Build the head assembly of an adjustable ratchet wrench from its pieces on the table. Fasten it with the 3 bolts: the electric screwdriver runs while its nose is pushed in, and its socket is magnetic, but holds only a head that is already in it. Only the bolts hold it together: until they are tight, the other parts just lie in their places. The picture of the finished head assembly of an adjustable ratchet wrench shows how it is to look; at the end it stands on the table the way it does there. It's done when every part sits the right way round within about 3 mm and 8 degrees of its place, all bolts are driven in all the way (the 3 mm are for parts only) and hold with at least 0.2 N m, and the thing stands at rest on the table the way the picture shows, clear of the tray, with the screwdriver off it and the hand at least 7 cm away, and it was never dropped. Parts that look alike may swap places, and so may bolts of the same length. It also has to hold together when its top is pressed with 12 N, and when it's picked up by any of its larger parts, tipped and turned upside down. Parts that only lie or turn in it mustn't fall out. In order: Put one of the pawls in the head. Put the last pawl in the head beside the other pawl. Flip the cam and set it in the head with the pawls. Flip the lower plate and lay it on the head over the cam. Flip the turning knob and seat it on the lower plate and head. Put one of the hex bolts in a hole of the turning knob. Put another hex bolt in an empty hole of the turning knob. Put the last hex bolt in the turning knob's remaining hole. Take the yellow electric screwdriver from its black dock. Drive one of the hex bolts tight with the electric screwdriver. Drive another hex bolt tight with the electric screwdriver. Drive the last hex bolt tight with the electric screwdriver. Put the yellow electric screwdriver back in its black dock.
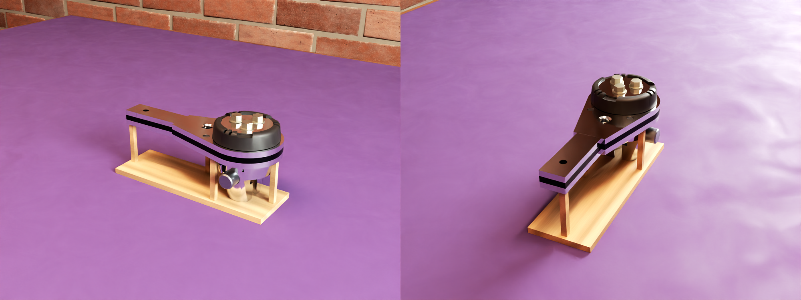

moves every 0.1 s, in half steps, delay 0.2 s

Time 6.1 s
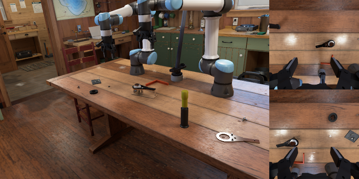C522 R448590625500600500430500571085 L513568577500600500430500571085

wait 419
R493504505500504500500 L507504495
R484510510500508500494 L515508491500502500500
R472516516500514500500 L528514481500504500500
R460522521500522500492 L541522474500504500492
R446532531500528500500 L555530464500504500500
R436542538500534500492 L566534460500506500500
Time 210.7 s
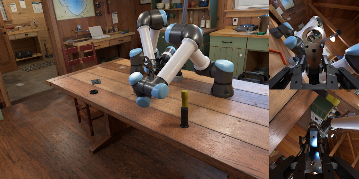C522 R530604576455519413545420460035 L521600574525466591540419458044

R503504500484532510500
R503504500488528508500
R503502500492520507500
R500502500495512503500
hold
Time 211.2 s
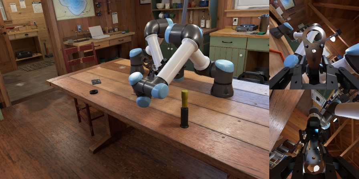C522 R530604576431502428541419458036 L521600574525466591540419458044

hold
hold
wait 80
R498500499
R497500497
R495500493
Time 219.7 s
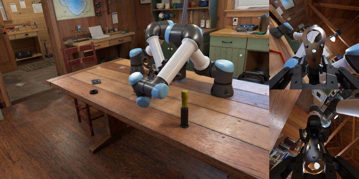C522 R530604576428500430541419458036 L521600574525466591540419458044

R492500491
R489500488
R489500488
R490500490
R492500494
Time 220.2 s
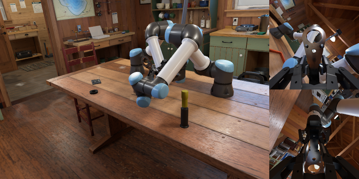C522 R529604574428500430540419458036 L521600574525466591540419458044

R495500496
hold
hold
R500500500498500499474
hold
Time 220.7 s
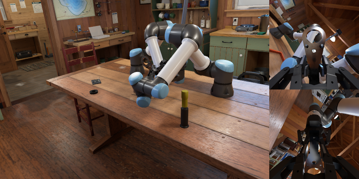C522 R527604573428500430541419458036 L521600574525466591540419458044

hold
hold
hold
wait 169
L500500500500500500521
hold
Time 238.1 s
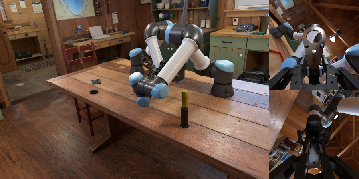C522 R527604573428500430540418459024 L521600574525466591540418458044

R500498500
hold
hold
R500498500500500503500 L499502494
L497504487
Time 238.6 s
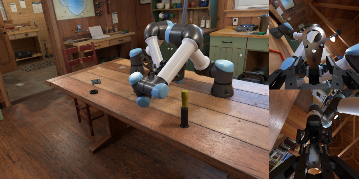C522 R527605573428500430540418459024 L521600574525466591540418458065

R500500500 L495508478
L491510470
L491514457499500502500
L493518451496500505500
L503518451491502511500
